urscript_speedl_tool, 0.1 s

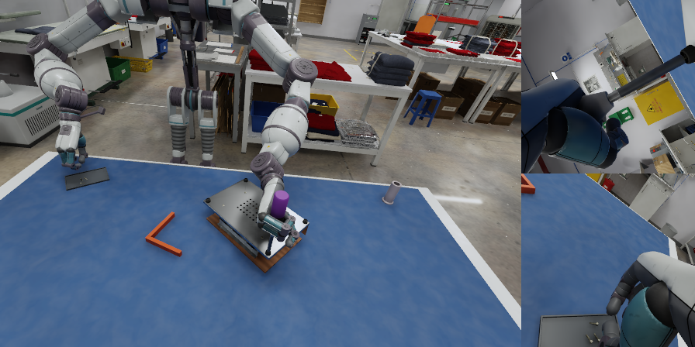R -643 626 800, -1 100 0, 3 0 -100, 1, tips 24 43 133, 27 74 136, 8 54 93. L 144 471 390, 72 5 -69, 68 9 72, 0, tips 48 -74 129, 29 -47 85, 7 -47 84. Base. Camera 1461, 6 60 80, 100 -10 0

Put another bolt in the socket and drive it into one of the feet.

speedl(in_tool([0.000, 0.000, 0.000, 0.00, 0.00, 0.00]), a=5) # right
rq_move(253) # right
set_thumb([0.000, 0.000, 0.000]) # right
set_index([0.000, 0.000, 0.000]) # right
set_middle([0.000, 0.000, 0.000]) # right
speedl(in_tool([0.005, 0.000, 0.000, 0.00, 0.00, 0.00]), a=5) # left
rq_move(255) # left
set_thumb([0.000, 0.000, 0.000]) # left
set_index([0.000, 0.000, 0.000]) # left
set_middle([0.000, 0.000, 0.000]) # left
set_base([0.000, 0.000, 0.00])
